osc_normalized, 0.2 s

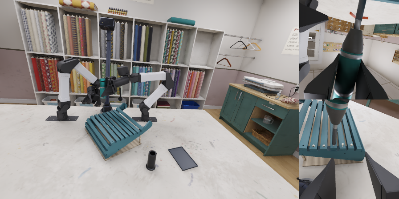R 87 -61 144, 88 26 -40, 42 -82 39, 62. L 141 -9 229, 41 -87 -26, 91 42 3, 37. Camera 990 135 556, -91 18 -37, 15 98 11

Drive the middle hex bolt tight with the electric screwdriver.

[0.000, 0.000, 0.000, 0.000, 0.000, 0.000, -0.65, 0.000, 0.000, 0.000, 0.000, 0.000, 0.000, 0.27]
